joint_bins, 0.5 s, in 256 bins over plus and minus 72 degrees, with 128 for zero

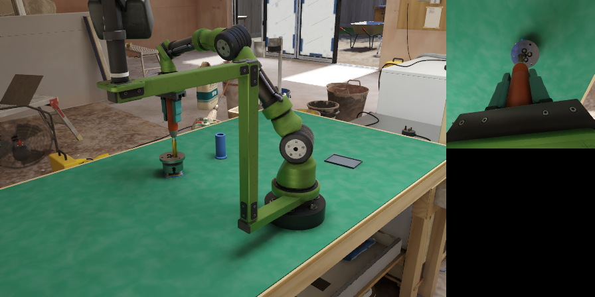R joints -33 30 -35 79 -10 91 48, 462 74 208, 0 0 -100, 98 22 0, 33. Camera -605 806 596, 69 -62 -37, -67 -74 -3

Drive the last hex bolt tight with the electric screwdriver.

128 128 128 128 128 127 128 1
